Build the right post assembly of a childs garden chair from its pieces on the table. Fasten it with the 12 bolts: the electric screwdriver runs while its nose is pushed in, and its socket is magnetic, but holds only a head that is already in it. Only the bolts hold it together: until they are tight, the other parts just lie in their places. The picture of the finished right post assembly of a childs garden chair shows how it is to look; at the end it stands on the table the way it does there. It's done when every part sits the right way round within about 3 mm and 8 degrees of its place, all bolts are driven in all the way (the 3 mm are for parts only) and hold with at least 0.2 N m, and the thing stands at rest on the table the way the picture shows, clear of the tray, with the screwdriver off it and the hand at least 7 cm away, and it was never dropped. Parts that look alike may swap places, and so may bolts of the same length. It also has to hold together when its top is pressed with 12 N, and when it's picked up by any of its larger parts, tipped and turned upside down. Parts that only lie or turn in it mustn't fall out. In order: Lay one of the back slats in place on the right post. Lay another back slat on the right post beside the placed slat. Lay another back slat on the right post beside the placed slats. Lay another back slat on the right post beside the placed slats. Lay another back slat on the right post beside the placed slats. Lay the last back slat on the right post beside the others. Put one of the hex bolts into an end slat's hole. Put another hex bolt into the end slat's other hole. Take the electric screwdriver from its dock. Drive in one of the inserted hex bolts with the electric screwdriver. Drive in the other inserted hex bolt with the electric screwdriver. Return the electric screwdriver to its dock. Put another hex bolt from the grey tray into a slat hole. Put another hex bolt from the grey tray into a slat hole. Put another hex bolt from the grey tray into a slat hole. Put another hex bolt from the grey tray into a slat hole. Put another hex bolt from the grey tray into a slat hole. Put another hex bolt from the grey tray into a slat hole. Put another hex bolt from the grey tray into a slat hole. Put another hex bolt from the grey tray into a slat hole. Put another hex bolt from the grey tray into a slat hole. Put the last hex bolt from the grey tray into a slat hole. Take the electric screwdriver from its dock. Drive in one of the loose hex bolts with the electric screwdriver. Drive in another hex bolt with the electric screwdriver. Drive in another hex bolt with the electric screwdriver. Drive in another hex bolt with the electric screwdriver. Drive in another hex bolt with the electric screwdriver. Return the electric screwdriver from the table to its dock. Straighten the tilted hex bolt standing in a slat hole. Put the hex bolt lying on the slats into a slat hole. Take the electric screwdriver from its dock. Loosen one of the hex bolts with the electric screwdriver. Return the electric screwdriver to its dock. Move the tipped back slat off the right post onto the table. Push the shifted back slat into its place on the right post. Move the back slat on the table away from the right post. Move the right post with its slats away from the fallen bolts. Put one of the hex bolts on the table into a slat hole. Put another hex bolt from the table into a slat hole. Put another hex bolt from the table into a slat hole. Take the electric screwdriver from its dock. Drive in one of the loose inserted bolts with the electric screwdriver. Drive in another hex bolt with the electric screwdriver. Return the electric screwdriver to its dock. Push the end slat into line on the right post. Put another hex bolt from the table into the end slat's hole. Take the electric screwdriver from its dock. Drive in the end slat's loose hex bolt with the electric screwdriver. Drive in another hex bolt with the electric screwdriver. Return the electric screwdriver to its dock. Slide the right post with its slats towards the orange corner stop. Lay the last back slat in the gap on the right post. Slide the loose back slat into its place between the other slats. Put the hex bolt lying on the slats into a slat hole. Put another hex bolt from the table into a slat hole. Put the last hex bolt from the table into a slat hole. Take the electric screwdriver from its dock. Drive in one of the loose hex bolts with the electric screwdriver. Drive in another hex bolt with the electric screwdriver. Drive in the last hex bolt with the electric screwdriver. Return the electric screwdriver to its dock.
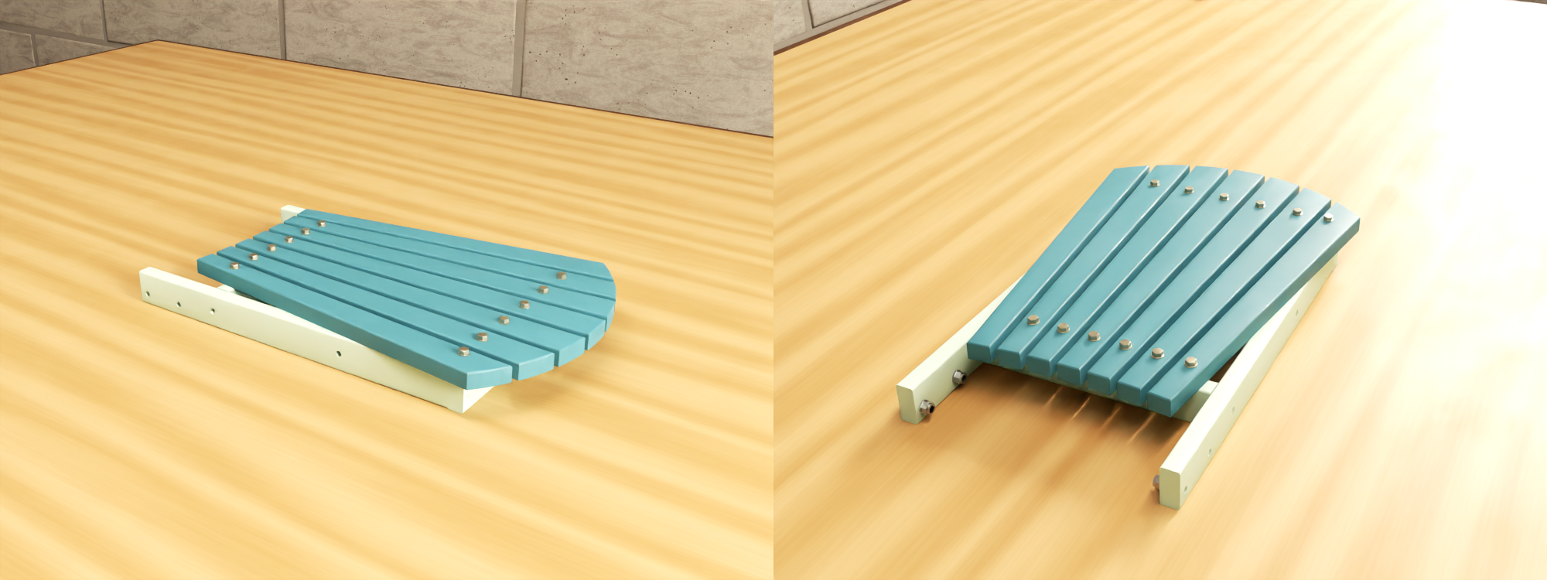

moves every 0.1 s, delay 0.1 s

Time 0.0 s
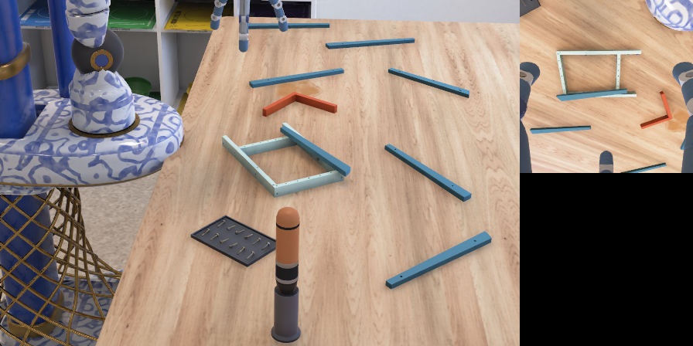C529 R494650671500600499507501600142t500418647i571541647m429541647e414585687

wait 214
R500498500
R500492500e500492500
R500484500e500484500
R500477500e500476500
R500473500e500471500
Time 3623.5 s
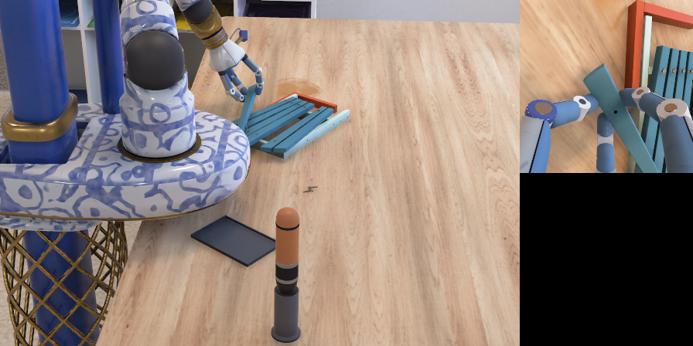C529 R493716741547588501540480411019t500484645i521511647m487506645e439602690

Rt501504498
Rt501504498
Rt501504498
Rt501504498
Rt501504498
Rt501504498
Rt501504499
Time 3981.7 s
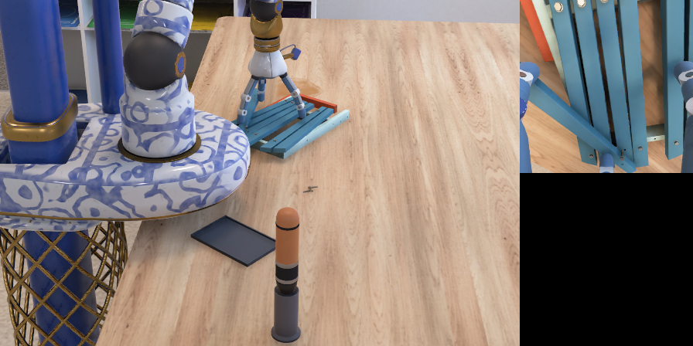C529 R505713713502600497521497402142t500418647i571541647m427542645e473587676

Rm507496503
hold
Rm508496504
hold
Rm508495504
hold
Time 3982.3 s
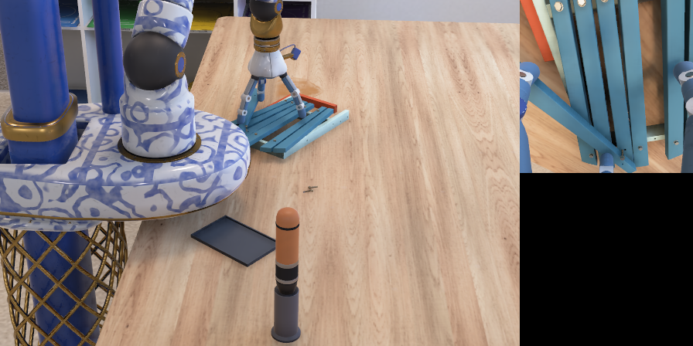C529 R505713713502600497521497402142t500418647i571541647m427542646e473587676

Rm509495504
hold
hold
Rm510494504
hold
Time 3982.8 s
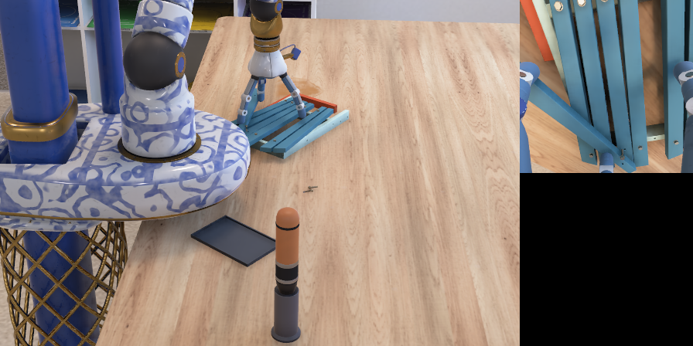C529 R505713713502600497521497402142t500418647i571541647m427542646e473587676

hold
Rm510494504
Rm511494504
hold
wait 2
Rm511493504
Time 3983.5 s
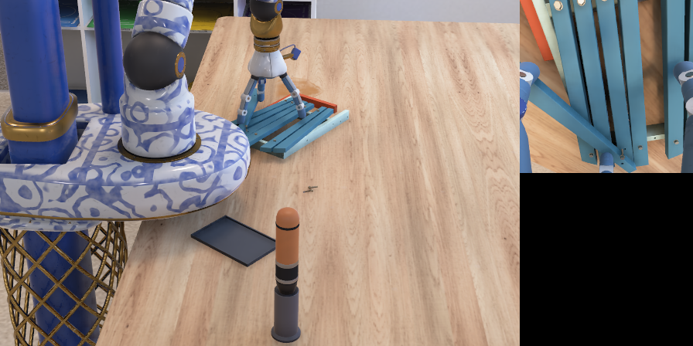C529 R505713713502600497521497402142t500418647i571541647m428542646e473587676

Rm512493504
hold
hold
hold
Rm512493505
hold
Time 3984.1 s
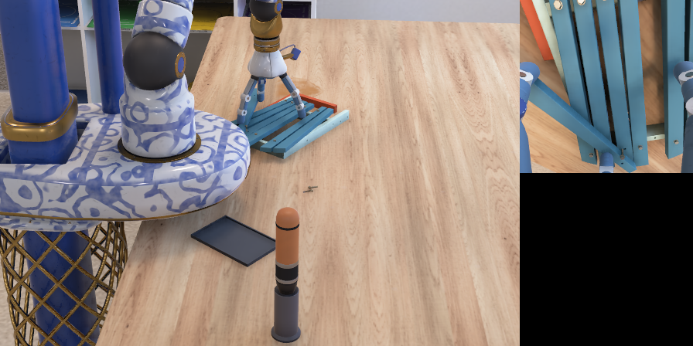C529 R505713713502600497521497402142t500418647i571541647m428542646e473587676

Rm513493505
Rm513492505
hold
hold
hold
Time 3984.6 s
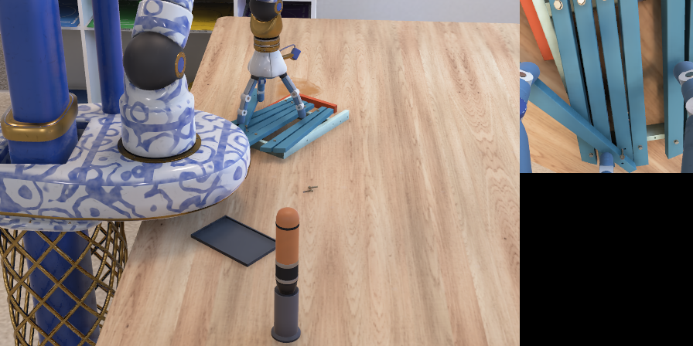C529 R505713713502600497521497402142t500418647i571541647m428542646e473587676

Rm514492505
hold
hold
hold
hold
hold
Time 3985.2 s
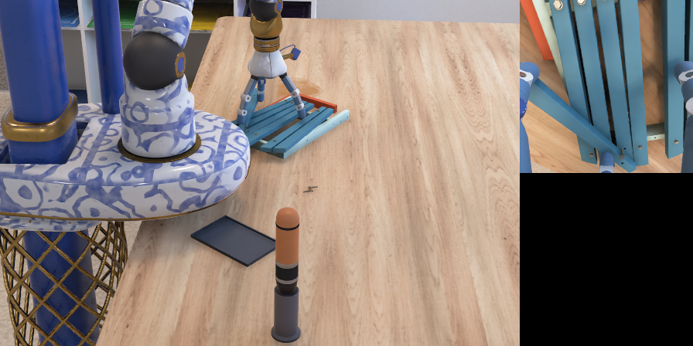C529 R505713713502600497521497402142t500418647i571541647m428542646e473587676

Rm514491506
hold
Rm515491506
hold
hold
Rm515491505
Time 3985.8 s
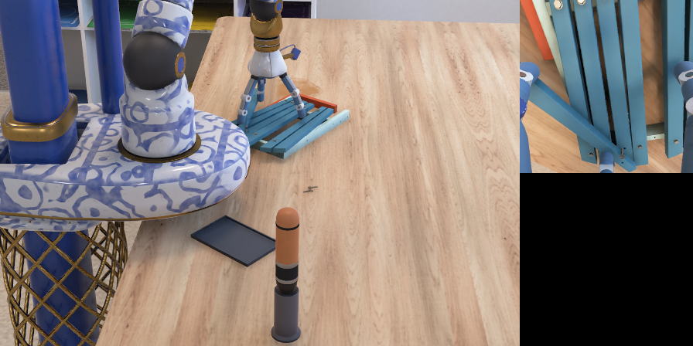C529 R505713713502600497521496402142t500418647i571541647m429541647e474587676

hold
hold
hold
hold
hold
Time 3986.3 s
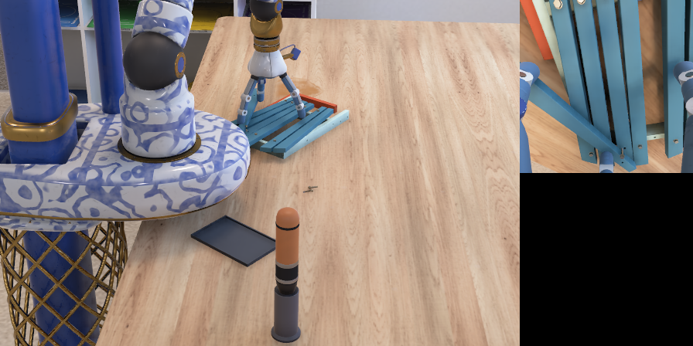C529 R505713713502600497521496402142t500418647i571541647m429541647e474587676

hold
hold
Rm515491504
hold
hold
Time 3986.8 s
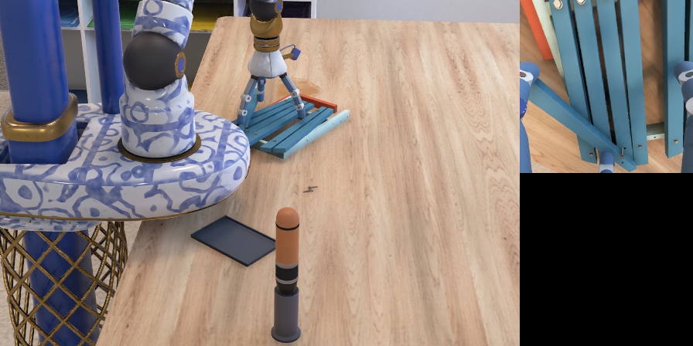C529 R505713713502600497521496402142t500418647i571541647m429541646e474587676

hold
Rm514491505
hold
hold
hold
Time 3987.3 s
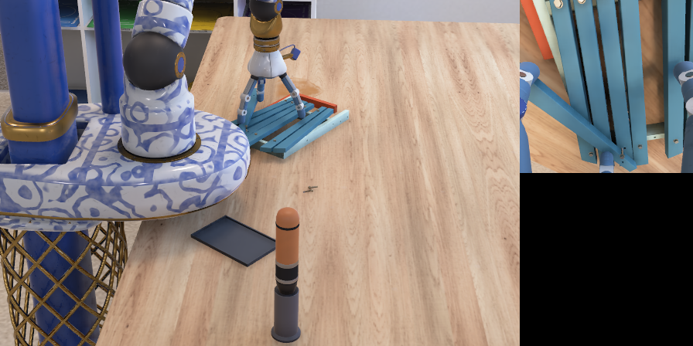C529 R505713713502600497521496402142t500418647i571541647m429541646e473587676

hold
hold
Rm514491506
hold
hold
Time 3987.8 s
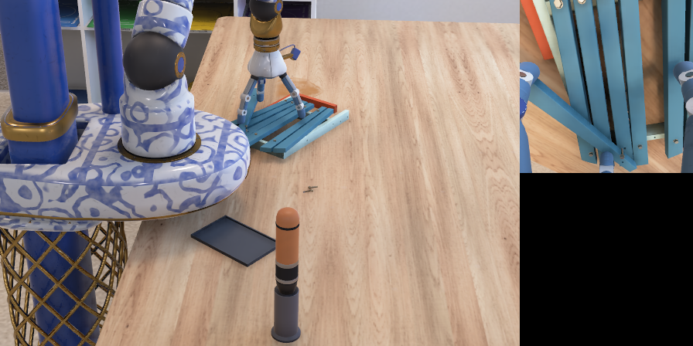C529 R505713713502600497521496402142t500418647i571541647m429541647e473587676

hold
Rm513491505
hold
hold
hold
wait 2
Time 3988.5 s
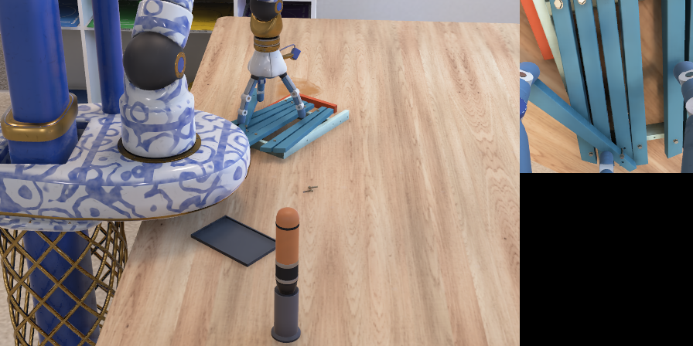C529 R505713713502600497521496402142t500418647i571541647m429541647e474587676

Rm513491504
hold
hold
hold
hold
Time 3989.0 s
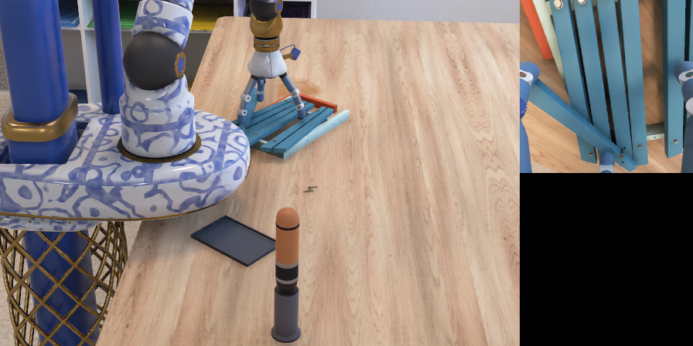C529 R505713713502600497521496402142t500418647i571541647m429541646e474587676

hold
hold
hold
hold
hold
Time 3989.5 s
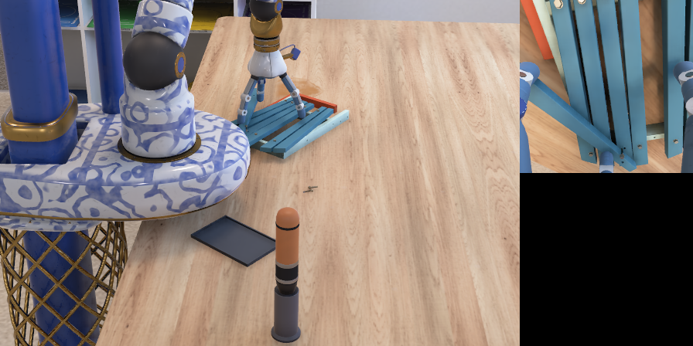C529 R505713713502600497521496402142t500418647i571541647m429541646e474587676

hold
Rm512491505
hold
hold
hold
hold
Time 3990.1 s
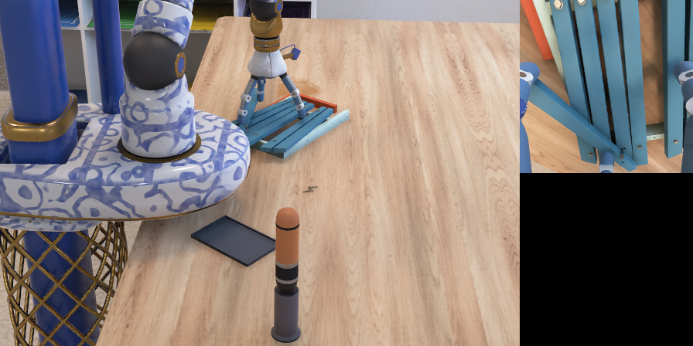C529 R505713713502600497521496402142t500418647i571541647m429541647e474587676

hold
hold
hold
hold
hold
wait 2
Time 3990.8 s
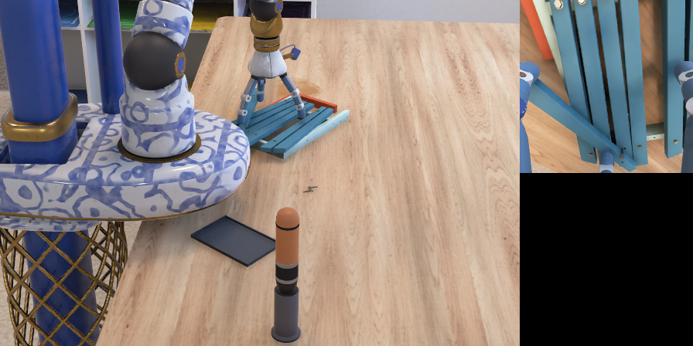C529 R505713713502600497521496402142t500418647i571541647m429541647e474587676

hold
hold
hold
hold
hold
hold
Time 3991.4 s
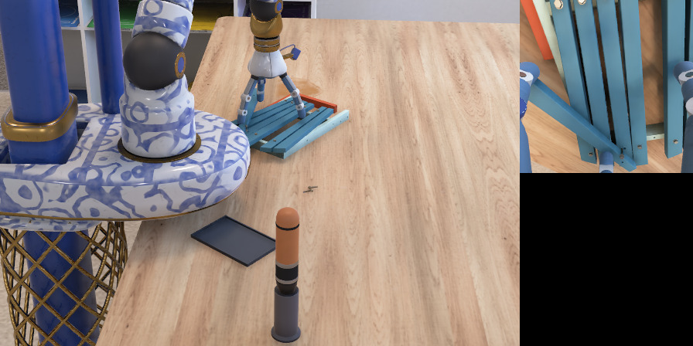C529 R505713713502600497521496402142t500418647i571541647m429541647e474587676

hold
hold
hold
Rm513492505
hold
hold
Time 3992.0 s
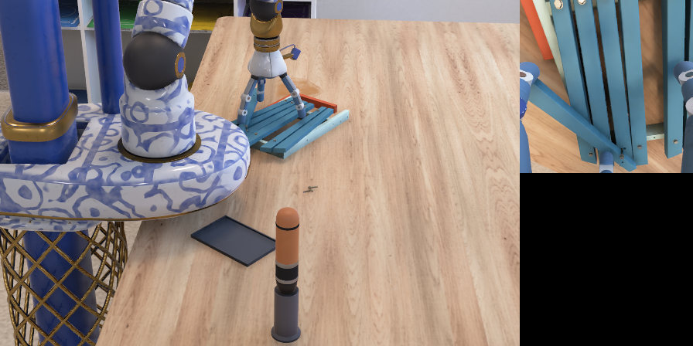C529 R505713713502600497521496402142t500418647i571541647m429541647e474587676

hold
hold
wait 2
R501504501502499497500
R501504502502498497500
hold
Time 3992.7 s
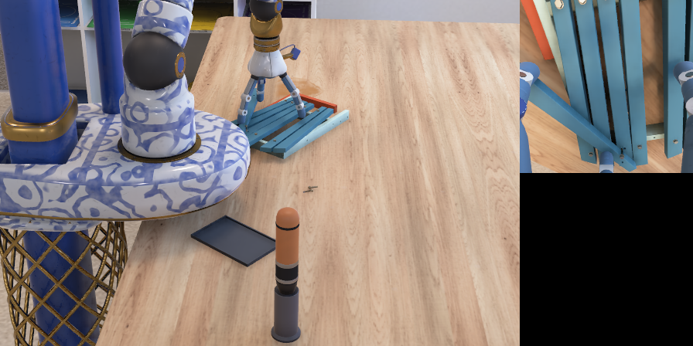C529 R505713713502600496522496403142t500418647i571541647m429541647e473587676

R501504501503498497500
hold
hold
R501504501502499497500
hold
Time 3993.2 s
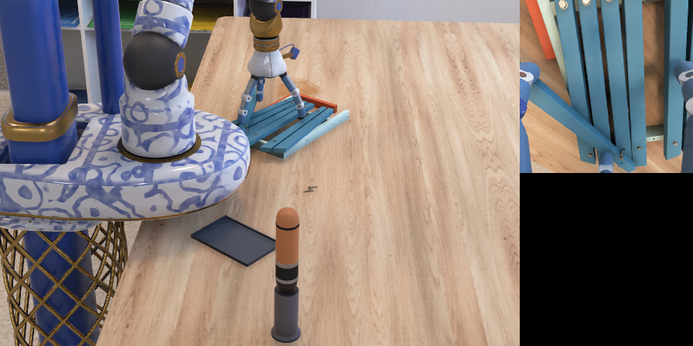C529 R505713713502600497524496403142t500418647i571541647m428541647e473587676

hold
Rm515492505
hold
hold
Rm516492505
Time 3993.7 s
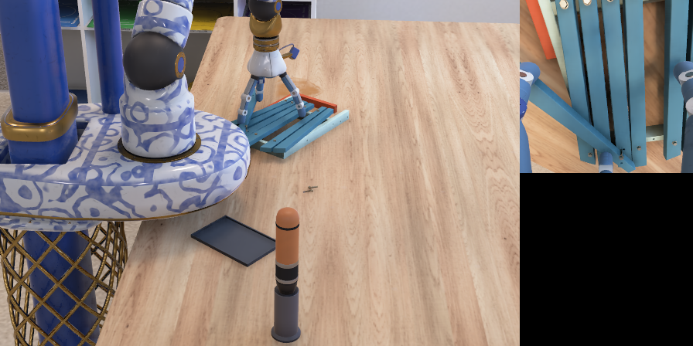C529 R505713713502600497524496403142t500418647i571541647m428541646e473587676

hold
Rm516493505
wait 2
Rm516493505
Rm517493505
Rt500499500
hold
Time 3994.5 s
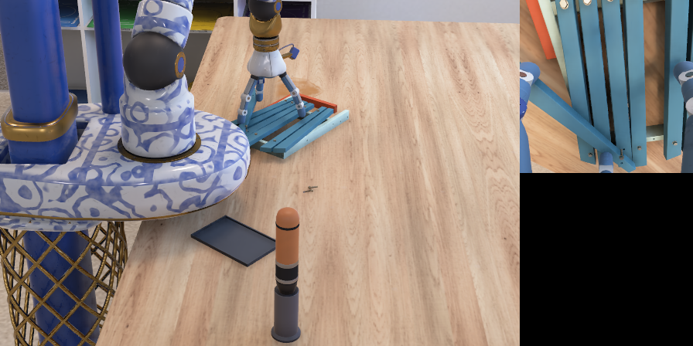C529 R505713713502600497524496403142t500418647i571541647m428541646e473587676

Rt500499499
hold
hold
Rm517493505
hold
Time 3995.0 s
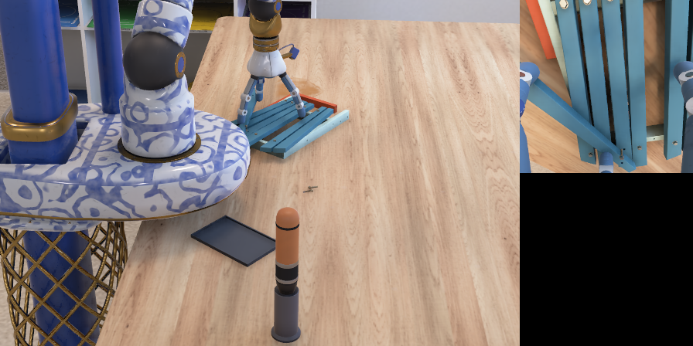C529 R505713713502600497524496403142t500418646i571541647m428541646e473587676

Rt500499500
Rm518493505
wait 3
Rm518493506
hold
hold
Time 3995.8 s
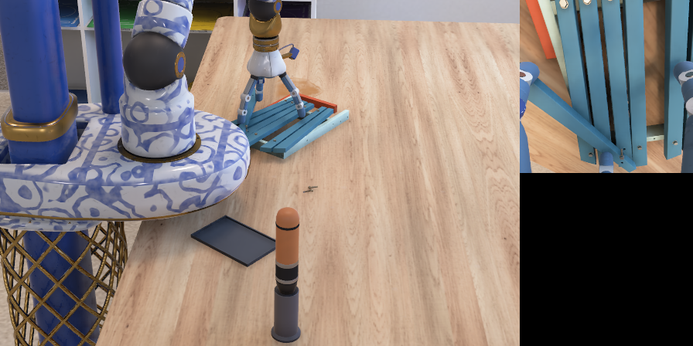C529 R505713713502600497524496403142t500418646i571541647m429541646e473587676

hold
hold
hold
hold
hold
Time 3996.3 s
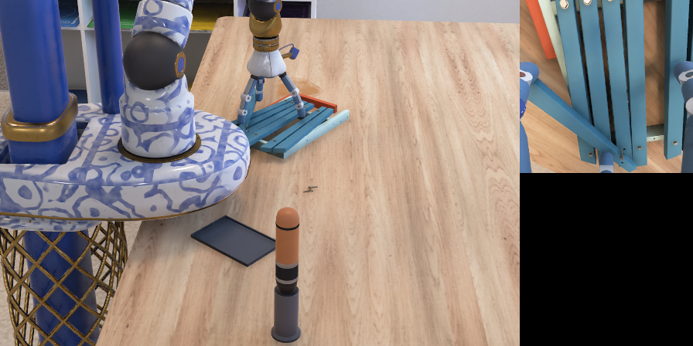C529 R505713713502600497524496403142t500418646i571541647m429541646e473587676

hold
Rm519492506
hold
Rt500500501
hold
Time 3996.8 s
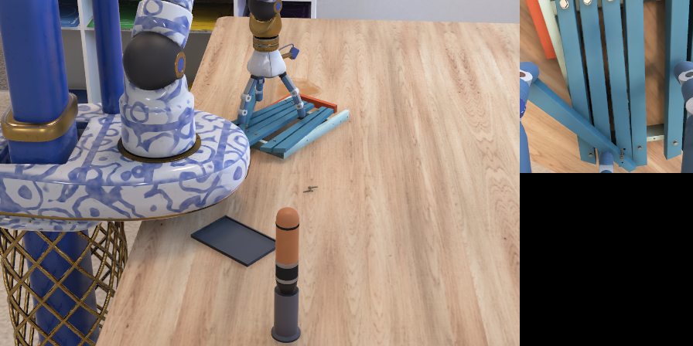C529 R505713713502600497524496403142t500418646i571541647m429541647e473587676

hold
hold
hold
Rt500500499
hold
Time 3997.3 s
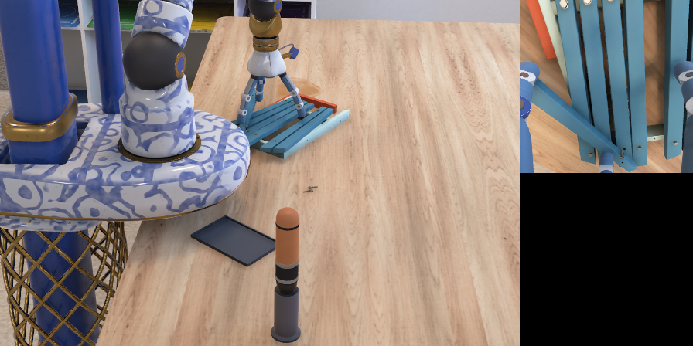C529 R505713713502600497524496403142t500418647i571541647m429541647e473587676

hold
hold
hold
hold
hold
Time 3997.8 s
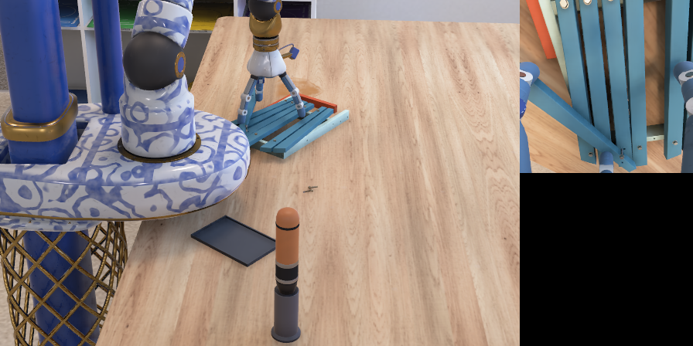C529 R505713713502600497524496403142t500418646i571541647m429541647e473587676

hold
hold
hold
R501504501502497497500
Rm519492505
R501505501502497497500m515494505
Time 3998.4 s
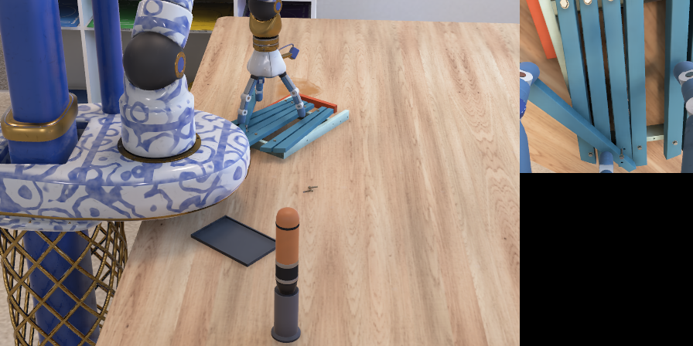C529 R505713714502600496525496403142t500418646i571541647m434539649e473587676

R500507500503498497500m501499500
R500508499m492502498
Rm490503497
Rm492503498
Rm496501499
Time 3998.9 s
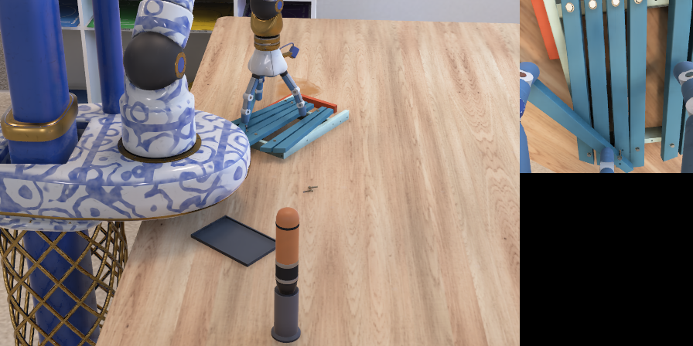C529 R505713714502600497527497404142t500418646i571541647m430541647e474587676

Rm498499500
hold
Rm501497501
hold
Rm503496502
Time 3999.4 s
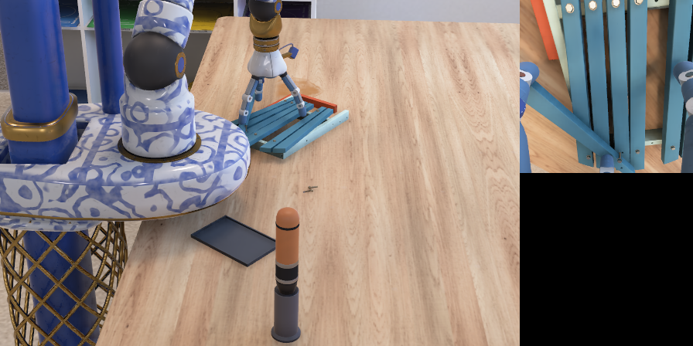C529 R505714714503600497528497404142t500418646i571541647m426544645e474587676

Rm504495502
Rm505495503
Rm505494503
Rm506494503
Rm506494504
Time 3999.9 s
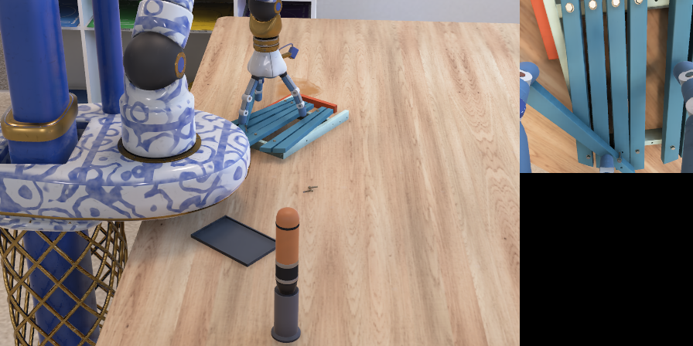C529 R505714714503600497528497404142t500418646i571541647m426543645e474587676

Rm507493504
hold
Rm508492504
hold
Rm509492504
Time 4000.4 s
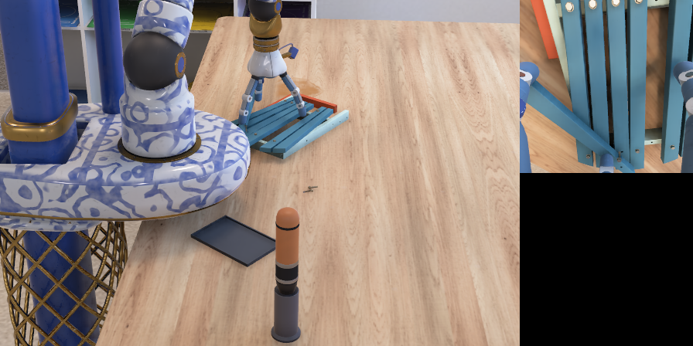C529 R505714714503600497528497404142t500418646i571541647m426543645e474587676

Rm509492504
Rm510491504
hold
Rm510491505
Rm511491505
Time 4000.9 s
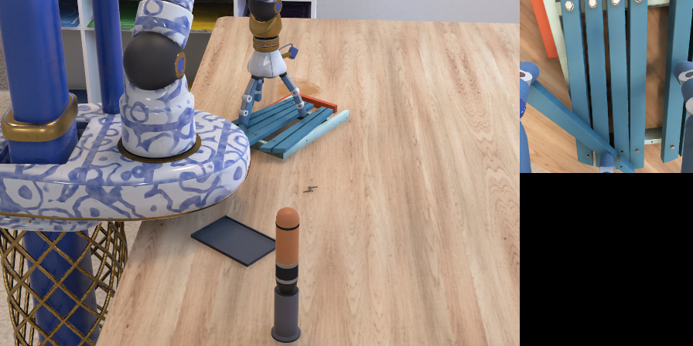C529 R505714714502600497528496404142t500418646i571541647m427542645e474587676

Rm511490505
hold
Rm512490505
Rm512489505
Rm513489506
